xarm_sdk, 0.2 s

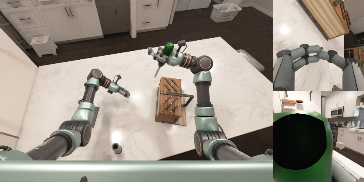R 571 -56 450, 28 95 14, 96 -29 2, 0, tips 0 5 137, 12 -31 60, -12 -32 62. L 526 49 135, -15 -78 -60, -72 -33 61, 0, tips 0 5 128, 12 -5 129, -12 -5 130. Base. Head 0 56. Camera 126 0 785, 56 0 -83, 0 -100 0
right.set_servo_cartesian([570.7, -56.4, 450.3, 8.4, -81.8, -114.9])
right.set_gripper_position(0)
right.move_thumb(0.0, 5.2, 136.9)
right.move_index(11.5, -30.8, 60.1)
right.move_middle(-11.5, -31.6, 62.4)
left.set_servo_cartesian([526.1, 49.0, 134.9, 134.7, -30.7, -37.7])
left.set_gripper_position(0)
left.move_thumb(0.0, 5.5, 128.1)
left.move_index(11.5, -4.6, 129.4)
left.move_middle(-11.5, -4.9, 129.6)
base.move(0.0, 0.0, 0.0)
head.move(0.1, 56.0)

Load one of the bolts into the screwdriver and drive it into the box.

right.set_servo_cartesian([570.6, -56.4, 450.8, 8.9, -82.2, -115.4])
right.move_thumb(0.0, 18.0, 130.3)
right.move_index(11.5, 8.2, 18.1)
right.move_middle(-11.5, 10.5, 19.9)
left.set_servo_cartesian([537.5, 3.9, 155.2, 124.7, -35.3, -31.8])
left.move_thumb(0.0, 4.7, 127.7)
left.move_index(11.5, -4.5, 129.4)
left.move_middle(-11.5, -4.1, 128.9)
head.move(0.1, 56.1)
